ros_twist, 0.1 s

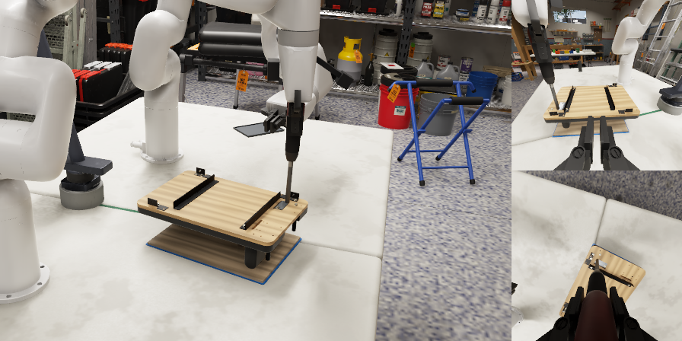R 501 -19 280, 3 2 -100, 26 -97 -1, 33. L 419 172 203, -26 -95 -18, -97 26 0, 8. Camera 670 -1010 610, -22 89 -40, 96 26 5

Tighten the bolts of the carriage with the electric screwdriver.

right_twist: {linear: {x: 0.001, y: 0.000, z: -0.007}, angular: {x: 0.00, y: 0.00, z: 0.00}}
right_gripper: {position: 0.000}
left_twist: {linear: {x: 0.000, y: 0.000, z: 0.000}, angular: {x: 0.00, y: 0.00, z: 0.00}}
left_gripper: {position: 0.009}
